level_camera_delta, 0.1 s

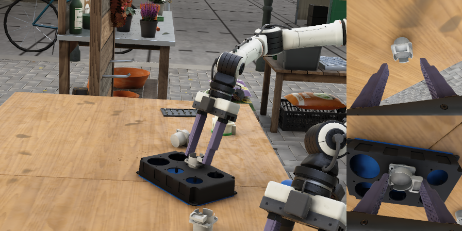R 99 527 1462, -27 94 -22, 62 -1 -79, 61. L 187 503 784, -31 85 -42, 80 0 -60, 63. Base. Camera 1363, 2 27 96, 100 -6 0

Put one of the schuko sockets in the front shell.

R500504500500500500490 L500500500 B500500500
